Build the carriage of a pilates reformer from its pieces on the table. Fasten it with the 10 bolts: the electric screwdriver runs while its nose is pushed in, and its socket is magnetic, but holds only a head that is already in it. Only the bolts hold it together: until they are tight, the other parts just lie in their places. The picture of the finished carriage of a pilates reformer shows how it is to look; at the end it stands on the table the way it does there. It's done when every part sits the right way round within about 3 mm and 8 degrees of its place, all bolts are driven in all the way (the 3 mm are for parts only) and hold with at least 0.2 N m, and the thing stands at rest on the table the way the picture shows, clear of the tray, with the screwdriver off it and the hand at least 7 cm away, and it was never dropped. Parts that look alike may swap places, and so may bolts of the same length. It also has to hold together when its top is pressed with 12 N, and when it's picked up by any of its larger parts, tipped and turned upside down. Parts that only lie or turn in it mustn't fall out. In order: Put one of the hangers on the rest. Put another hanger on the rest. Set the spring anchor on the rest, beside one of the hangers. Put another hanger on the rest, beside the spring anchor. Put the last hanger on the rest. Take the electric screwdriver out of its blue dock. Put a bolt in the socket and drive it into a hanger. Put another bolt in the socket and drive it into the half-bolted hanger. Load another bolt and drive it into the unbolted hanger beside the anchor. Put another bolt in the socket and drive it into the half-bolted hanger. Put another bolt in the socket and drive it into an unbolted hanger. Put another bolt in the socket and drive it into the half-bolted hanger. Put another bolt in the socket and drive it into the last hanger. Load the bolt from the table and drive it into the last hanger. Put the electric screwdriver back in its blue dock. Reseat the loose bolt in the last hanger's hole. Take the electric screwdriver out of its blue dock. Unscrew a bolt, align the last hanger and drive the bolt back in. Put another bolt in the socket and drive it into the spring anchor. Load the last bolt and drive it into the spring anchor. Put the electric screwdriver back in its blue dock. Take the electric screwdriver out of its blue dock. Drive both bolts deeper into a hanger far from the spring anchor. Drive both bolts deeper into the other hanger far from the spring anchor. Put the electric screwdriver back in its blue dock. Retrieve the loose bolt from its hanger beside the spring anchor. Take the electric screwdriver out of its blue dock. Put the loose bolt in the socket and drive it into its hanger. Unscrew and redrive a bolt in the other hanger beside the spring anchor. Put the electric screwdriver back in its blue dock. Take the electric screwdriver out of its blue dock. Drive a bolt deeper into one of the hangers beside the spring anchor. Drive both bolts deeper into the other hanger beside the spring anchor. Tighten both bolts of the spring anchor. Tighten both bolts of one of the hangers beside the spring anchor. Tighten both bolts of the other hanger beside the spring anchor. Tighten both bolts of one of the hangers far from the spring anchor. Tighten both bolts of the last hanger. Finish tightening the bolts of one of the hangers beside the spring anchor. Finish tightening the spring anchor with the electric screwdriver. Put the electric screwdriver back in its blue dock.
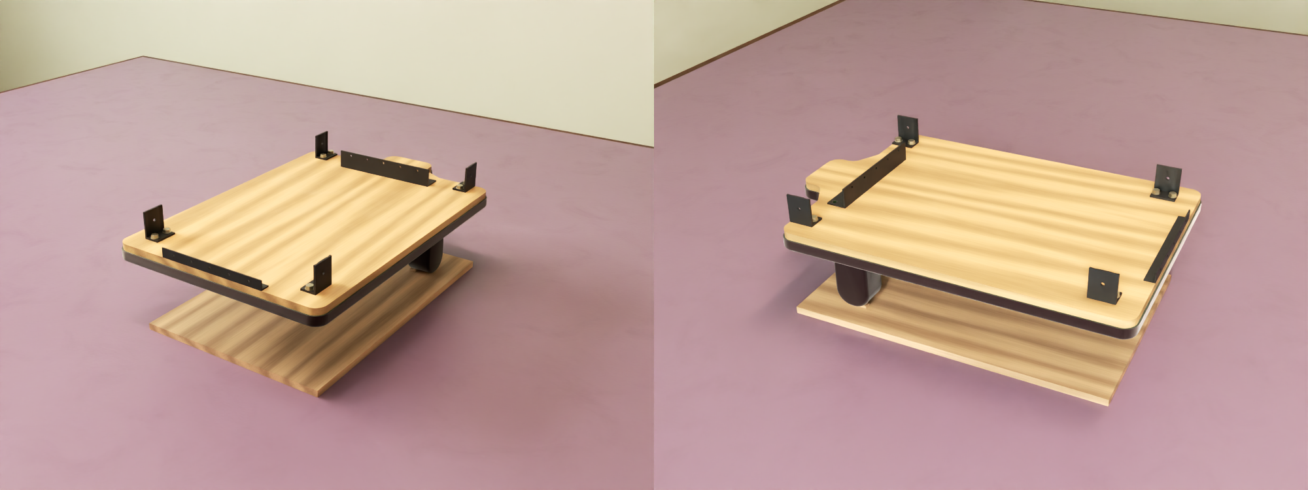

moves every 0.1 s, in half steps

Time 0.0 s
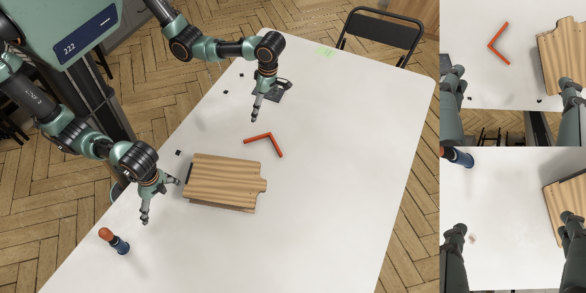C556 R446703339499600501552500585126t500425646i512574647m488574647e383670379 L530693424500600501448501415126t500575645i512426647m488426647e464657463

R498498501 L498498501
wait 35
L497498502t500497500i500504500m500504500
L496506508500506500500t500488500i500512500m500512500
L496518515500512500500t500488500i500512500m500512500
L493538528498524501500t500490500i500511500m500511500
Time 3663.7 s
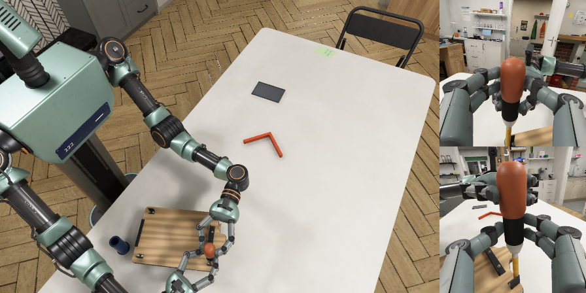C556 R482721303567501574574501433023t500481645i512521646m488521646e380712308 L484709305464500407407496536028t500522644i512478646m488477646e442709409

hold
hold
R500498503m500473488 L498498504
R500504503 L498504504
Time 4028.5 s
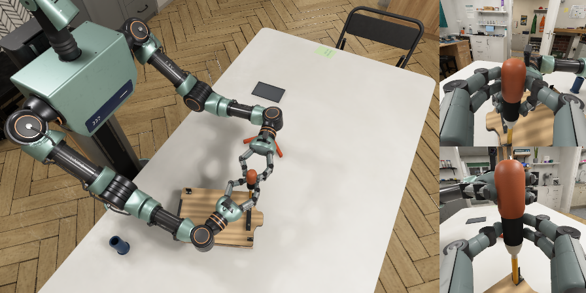C556 R516721360566496575575501434023t500480644i512520646m488519646e407714353 L517709362464505407407500536027t500523644i512479646m488479646e468712454

R496506501 L498506501
R496506501 L498506501
R496510501 L498508501
hold
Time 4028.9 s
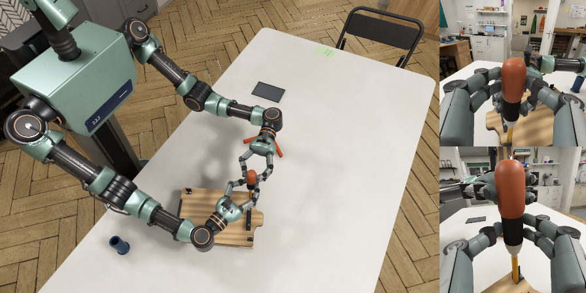C556 R516722360566496575575501434023t500480644i512520646m488520646e407714352 L517710362464505407407500536027t500524645i512479645m488479646e468712454

R497504500 Li500526489
R497498500i500473488m500472488 L498496501t500467484i500524491m500525490
R497494500t500529486 L498492501
R497492500 L498490501
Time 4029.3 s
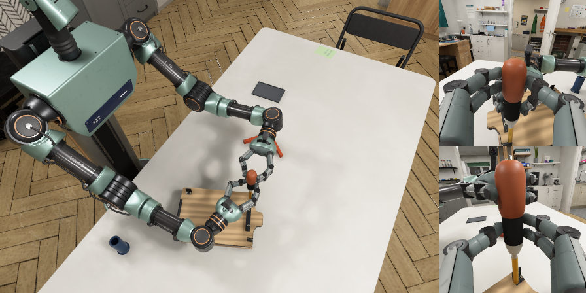C556 R516722360566496575575501434023t500480644i512520646m488520647e407714352 L518710362464505407407500536028t500524645i512479645m488480646e468712454

Li500525490
hold
hold
hold
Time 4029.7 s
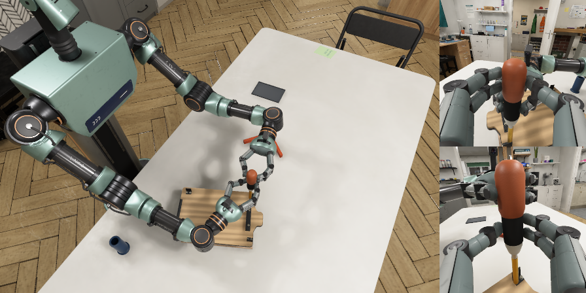C556 R516722360566496575575501434023t500480644i512520646m488520647e407714352 L518709362464505407407500536028t500524645i512479645m488480646e468712454

hold
hold
hold
hold
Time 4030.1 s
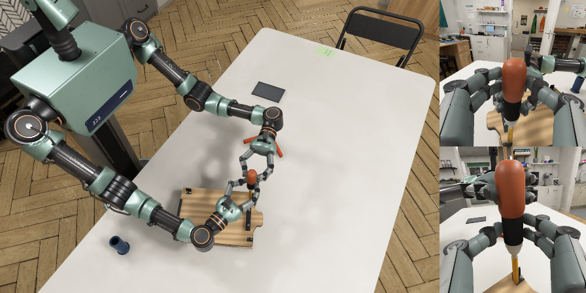C556 R516721360566496575575501434023t500480644i512520646m488520647e407714352 L518709362464505407407500536028t500524645i512479645m488480646e468712454

Lt500467483
Rt500525488i500477490m500476490
R498500501500494500500t500511496i500490497m500489497 L496496501500494500500
R498498501500488500500t500499500i500501500m500501500 L496496501500488500500
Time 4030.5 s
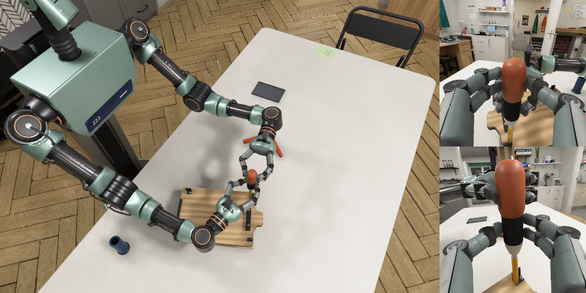C556 R516721360564496577577501436024t500479644i512520646m488520647e407713352 L518709362467505406406500534027t500524645i512479646m488479646e468713454

R497498500t500498500i500502500m500502500 L496496501500490500500t500467484
R497496500500494500500t500498500i500503500m500503500 L497494500m500526489
Rt500497500i500503500m500503500
R497492502500500500500t500492501i500508500m500508500
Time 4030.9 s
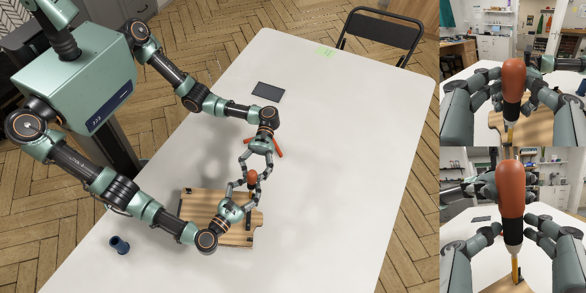C556 R516721360561496579579501439031t500476644i512524647m488524647e410709350 L518709362470505405405500531027t500523645i512479646m488479646e466715455

Rt500492501i500507500 L496492501
R495492504t500495501i500505500
L497490502
R497494500 L498490501
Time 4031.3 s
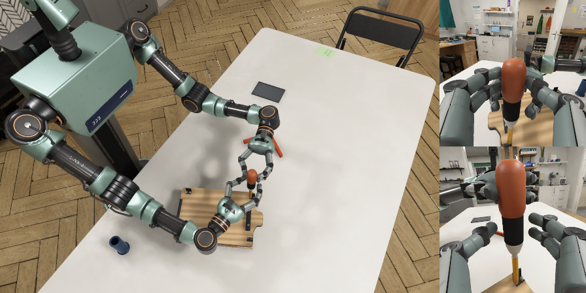C556 R516721360561496579579501439044t500469645i512530647m488530647e410710350 L518708362469505405405500531027t500523645i512479646m488479646e466715455

R497492500 L498492501
L498494501
R497492502500502500500t500499500 L497492502500502500500
R497490502500506500500 L496490501500506500500
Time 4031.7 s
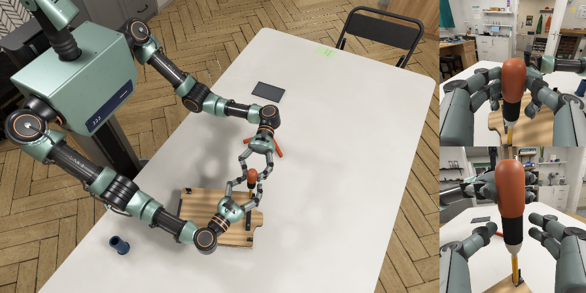C556 R516720360562496578578501438044t500469645i512530647m488530647e409711350 L518707362468505405405500532027t500523645i512479646m488479646e466715455

R497490502500508500500 L496490501500508500500
R497492502500508500500 L497490500500508500500
R497494502500506500500 L498492501499506498500
hold
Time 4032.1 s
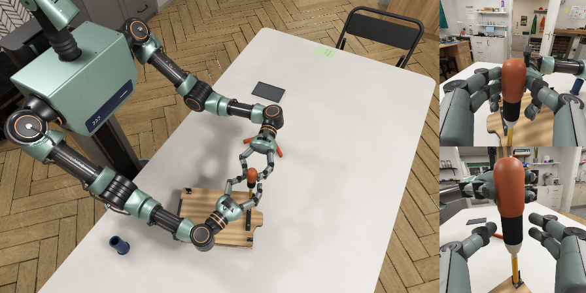C556 R516719360566496575575501434044t500469645i512530647m488530647e407714352 L518706362464505407407500536027t500523645i512479646m488479646e468712454

hold
hold
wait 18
R496496501
R496496501498500501500
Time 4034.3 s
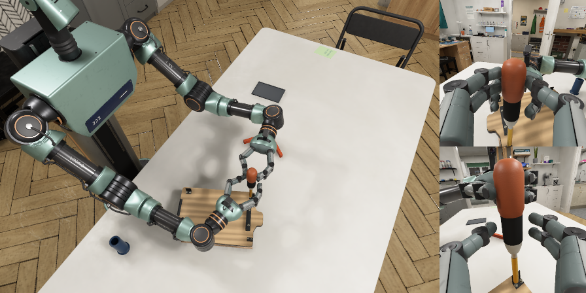C556 R516719360566496575575501434044t500469645i512530647m488530647e406714353 L518706362464505407407501536027t500523645i512479646m488479646e469712454

R494496499
R494496499497502500500t500502500i500498500m500497500
R494498499497502500500t500505500i500495500m500494500 L496498501
L494498499
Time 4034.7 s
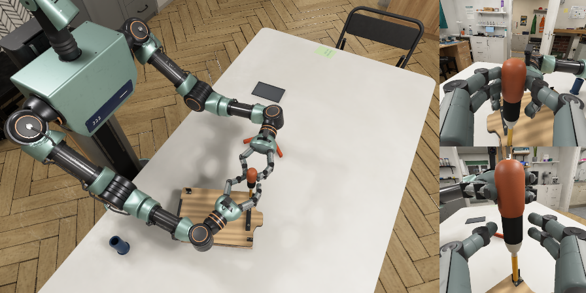C556 R515719360567498574575501433041t500470645i512528647m488528647e406715353 L517706362464505407407501536027t500523645i512479646m488479646e468712454

R496498501t500505500i500495500m500494500
Rt500505500i500495500m500494500 L497498500
Rt500505500i500495500m500494500
Rt500505500i500495500m500494500
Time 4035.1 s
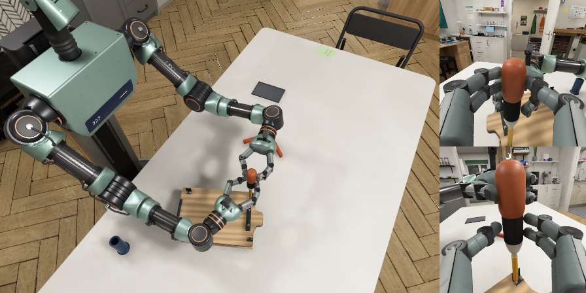C556 R515719359567498574574501433028t500477645i512522647m488522647e405716353 L517706362464505407407500536027t500523645i512479646m488479646e468712454

Rt500505500i500495500m500499499 Lm500526490
Rt500509497i500493498m500491497
Rt500522491i500483494m500481493
Rt500532483i500474489m500472488
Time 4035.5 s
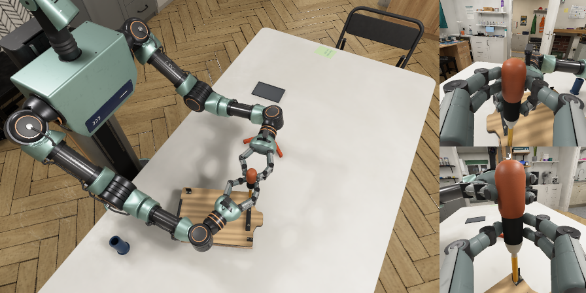C556 R515719359567498574574501433024t500479645i512520647m488520647e405715353 L517706362464505407407500536027t500523645i512479646m488479646e468712454

Rt500532482i500474488 Lt500467483
Rt500532482i500473488m500472487
hold
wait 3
R496498501500498500500
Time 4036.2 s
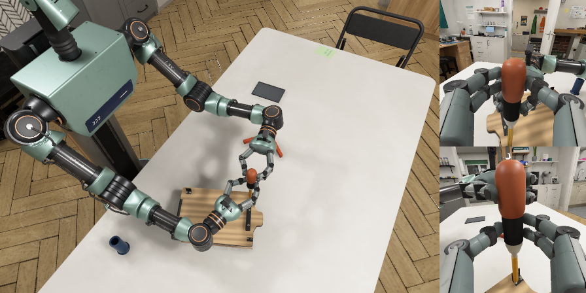C556 R515719359567498574574501433023t500480645i512520646m488520646e405716353 L517706362464505407407500536027t500523645i512479646m488479646e468712454

hold
hold
hold
hold
hold
hold
hold
hold
hold
Rm500472488
hold
Rt500531483
hold
hold
hold
hold
hold
hold
hold
Li500525490
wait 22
R498498504 L498496504
Ri500472487 L498498504
L500498503
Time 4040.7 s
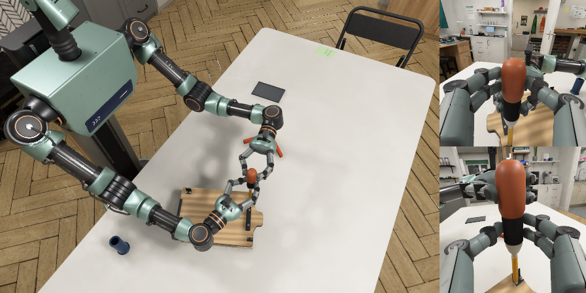C556 R515719360567498575575501433023t500480645i512520646m488520647e406715353 L517706362464505407407500536027t500523645i512479646m488479646e468712454

R498500501 L498498501
R497500500 L498500501
R496502501 L497500502
R496502501 L497502502
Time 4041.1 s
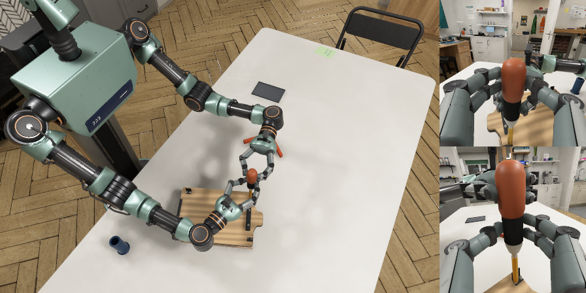C556 R515720360567498575575501433023t500480645i512520646m488520647e406715353 L518707362464505407407500536027t500523645i512479646m488479646e468712454

R497502502 L497502502
R496502501
R496502501 L497500502
R496502501 L497500502
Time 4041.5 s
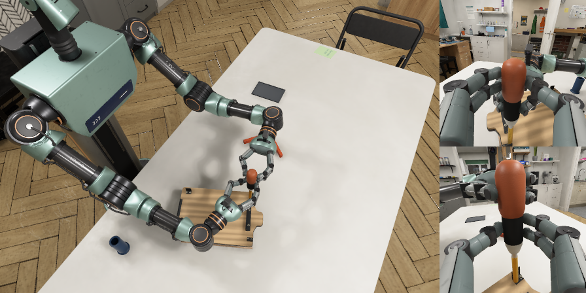C556 R515721360567498575575501433023t500480645i512520646m488520647e406715353 L518708362464505407407500536027t500523645i512479646m488479646e468712454

R496502501 L498502501
R497506500 L498504501
R497512500t500531484 L498510501
R497514502 L497512502
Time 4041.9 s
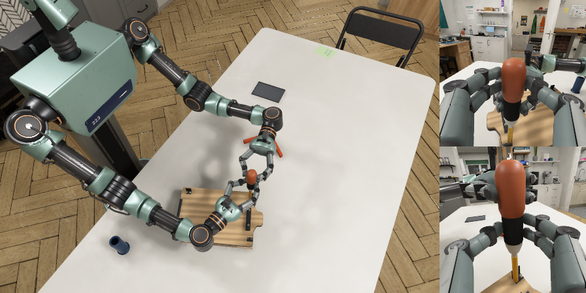C556 R515721360566498575575500434023t500480645i512520646m488520646e406715353 L517709362464504407407501536027t500523645i512479646m488479646e468712454

R497512502 L497510502
hold
R497502500 L498502501
R497496500 L498496501
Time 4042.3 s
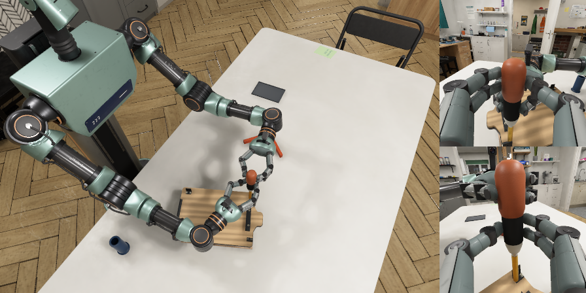C556 R515722360566498575575500434023t500480645i512520646m488520647e406715353 L517710362464504407407501536027t500523645i512479646m488479646e468712454

R497492500 L498492501
L498492501
R497494502
R496494501
